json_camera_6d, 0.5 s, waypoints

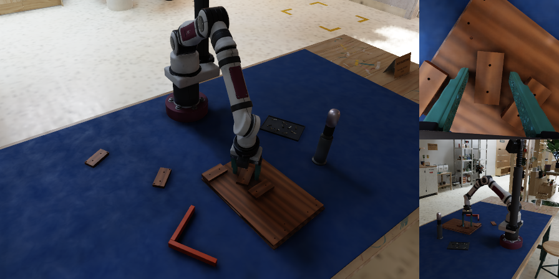R 112 104 972, 9 57 81, 93 25 -27, 58. Camera 741, 1 -76 -65
{"arm": {"position": [0.112, 0.104, 0.972], "rotation": [0.357, -0.781, 0.513, 0.930, 0.245, -0.273], "gripper": 0.058}}

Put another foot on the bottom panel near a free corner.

{"arm": {"position": [0.112, 0.105, 0.972], "rotation": [0.357, -0.780, 0.514, 0.930, 0.245, -0.274], "gripper": 0.018}}
